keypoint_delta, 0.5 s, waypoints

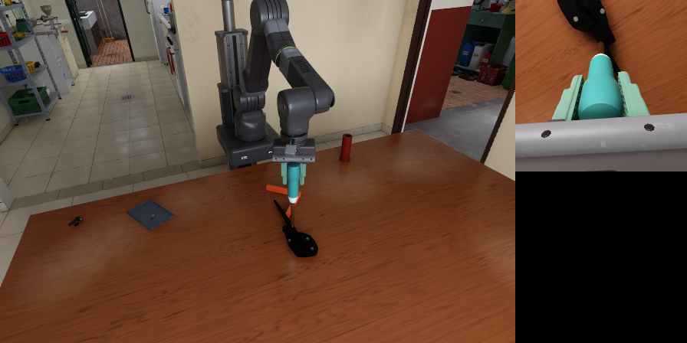R 78 500 717, 1 100 2, -99 1 11, 37. Base. Camera 703, -2 55 84, 100 4 0

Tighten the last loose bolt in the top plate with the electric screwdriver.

R505503498463501504534500497 B500500500
